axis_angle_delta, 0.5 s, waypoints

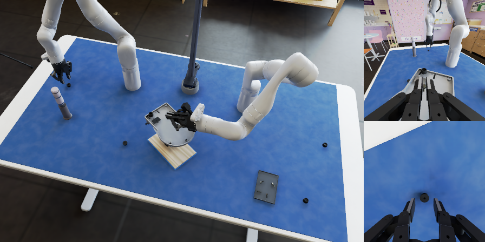R 160 -694 63, 0 -1 -100, -94 34 0, 38. L 407 0 257, -25 -92 -31, -97 26 0, 7. Camera 1166 220 1309, -57 -13 -81, -24 97 2

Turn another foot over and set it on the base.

right position: 0.0 0.0 0.0; rotation: 0.41 -0.60 0.69 0.1
left position: -1.2 -4.5 -0.3; gripper: 0.7
